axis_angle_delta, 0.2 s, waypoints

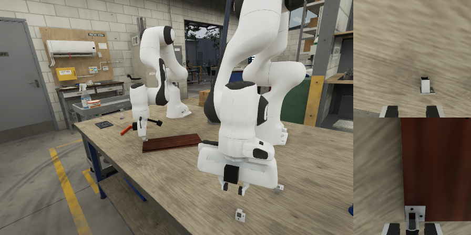R 504 -109 800, 1 1 -100, 56 83 1, 26. L 569 472 833, 11 4 -99, -34 94 0, 30. Camera 923 667 1168, -62 -72 -30, -74 67 -7

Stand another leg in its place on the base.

right position: 0.1 -0.2 1.8; rotation: -0.97 0.24 0.06 0.2
left position: 0.0 0.0 0.0
